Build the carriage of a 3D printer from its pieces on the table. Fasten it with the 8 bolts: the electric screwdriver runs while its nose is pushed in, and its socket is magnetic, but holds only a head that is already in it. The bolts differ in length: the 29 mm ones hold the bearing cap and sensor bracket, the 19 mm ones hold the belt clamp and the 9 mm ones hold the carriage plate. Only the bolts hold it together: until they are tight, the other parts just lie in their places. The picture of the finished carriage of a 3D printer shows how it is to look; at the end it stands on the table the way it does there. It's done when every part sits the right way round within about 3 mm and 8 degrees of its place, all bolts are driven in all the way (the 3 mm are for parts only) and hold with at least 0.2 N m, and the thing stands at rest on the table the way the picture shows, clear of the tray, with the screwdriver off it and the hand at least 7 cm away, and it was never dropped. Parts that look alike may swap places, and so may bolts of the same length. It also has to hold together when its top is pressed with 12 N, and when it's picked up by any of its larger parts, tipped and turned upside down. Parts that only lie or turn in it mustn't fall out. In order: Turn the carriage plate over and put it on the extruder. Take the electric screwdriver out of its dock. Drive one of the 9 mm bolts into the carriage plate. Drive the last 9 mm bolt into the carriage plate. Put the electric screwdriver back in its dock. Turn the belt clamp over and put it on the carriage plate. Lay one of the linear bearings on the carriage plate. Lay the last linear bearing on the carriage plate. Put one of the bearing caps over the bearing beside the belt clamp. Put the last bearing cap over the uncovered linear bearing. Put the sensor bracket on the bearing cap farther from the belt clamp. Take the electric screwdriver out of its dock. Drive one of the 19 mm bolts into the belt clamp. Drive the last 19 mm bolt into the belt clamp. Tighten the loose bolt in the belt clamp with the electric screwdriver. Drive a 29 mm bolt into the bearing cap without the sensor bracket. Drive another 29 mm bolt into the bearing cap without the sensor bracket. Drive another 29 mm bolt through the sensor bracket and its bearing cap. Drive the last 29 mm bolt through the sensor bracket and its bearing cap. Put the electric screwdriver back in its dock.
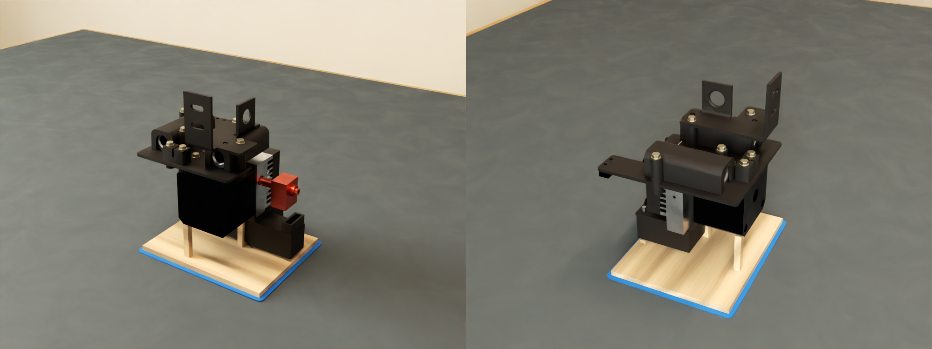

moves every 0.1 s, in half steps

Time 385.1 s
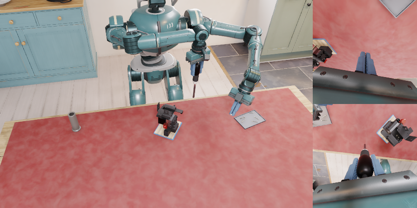C542 R549688509504600500414503449034e476639502 L596726480457584467571509431003e632664565

L395488536452510547500
L397496543455510544500
L407504549461508540500
L420506549466506533500
L434510545472504526500
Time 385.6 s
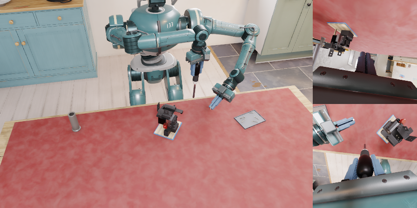C542 R549688509504600500414503449034e476638501 L572727491431548446563505423003e635669581

L454512537483502519500
L469510528490502511500
L475510525490502509500
L475510523490502509500
L473510524491502508500
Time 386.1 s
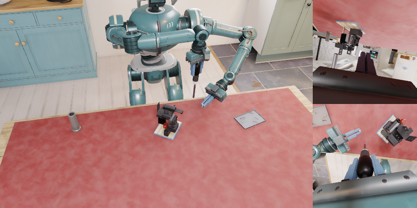C542 R549688509504600500414503449034e476638501 L564731498425534443562504422003e634675587

L471514530491502508500
L468518538491502508500
L465522545491502508500
L468522544494502506500
L473526542496500505500
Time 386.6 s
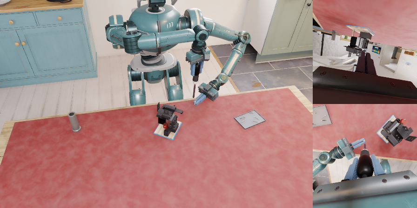C542 R549688509504600500414503449034e476638501 L555736509423525442561502420003e630686596

L483520532e482526534
L492510516
hold
hold
hold
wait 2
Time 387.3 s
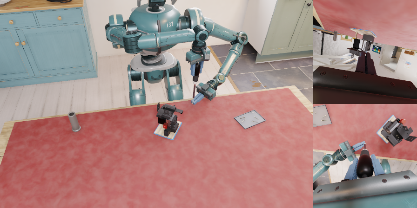C542 R549688509504600500414503449034e476638501 L554738512423525441561502421003e628690600

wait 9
R500504500
R500516500
R500524500
R500524500
R500518500
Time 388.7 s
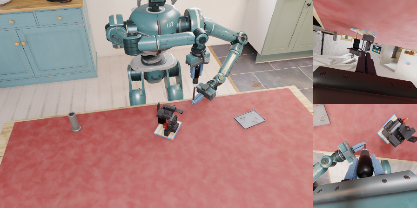C542 R549692509504600500414503449034e476640501 L554738512423525441561502421003e628690600

R498512499
R498508499
R500506500
R500506500
R500508500
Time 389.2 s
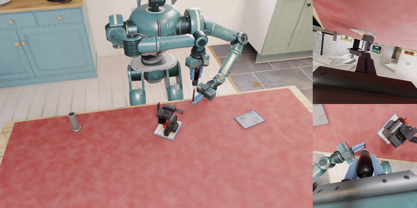C542 R549695509504600501414503449034e476641500 L554739512423525441561502421003e628690600

L498496499497500503500
L496494499490502511500e477536524
R499504502 L496494499485502518500
L498496499485500520500e455560538
L501496498483498519500
